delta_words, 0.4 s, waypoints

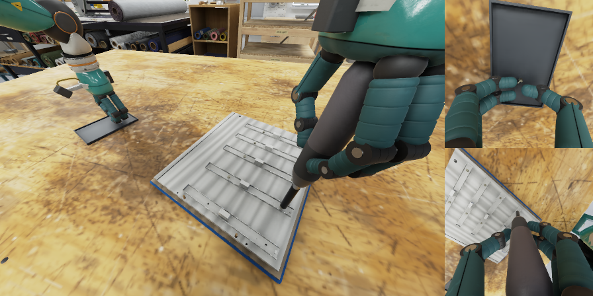R 103 115 114, 1 100 -6, 16 -6 -98, 21, tips 0 -18 143, 12 21 145, -12 18 146. L -332 266 395, 0 100 0, -84 0 55, 6, tips 0 12 129, 12 -11 131, -12 -11 131. Base. Head 15 45. Camera 276, 0 71 71, 100 0 0

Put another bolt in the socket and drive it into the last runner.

R left 13 up 74 away 14 tipaway 1 ccw 9 close 15t500522490i500477491m500485494 L right 1 down 9 tipaway 0 open 1t500500500i500500500m500501500 B500500500 E499500
